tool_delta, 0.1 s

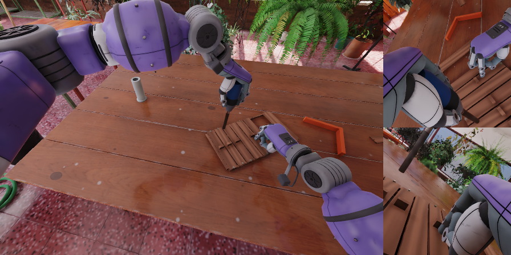R 243 449 324, -15 84 52, -24 -54 80, 0, tips 21 44 81, 18 47 124, 7 44 75, -10 40 66. L 120 303 356, -2 100 -2, -96 -3 -29, 27, tips 17 -27 124, 21 -69 125, 4 -68 124, -13 -65 122. Base. Head 13 50. Camera 478, 0 77 64, 100 0 0

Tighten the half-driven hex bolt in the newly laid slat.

R500500500t500500500i499499500m500500499r500500500 L542496501500500500485t502470489i499517494m500507498 B500500500 E499500
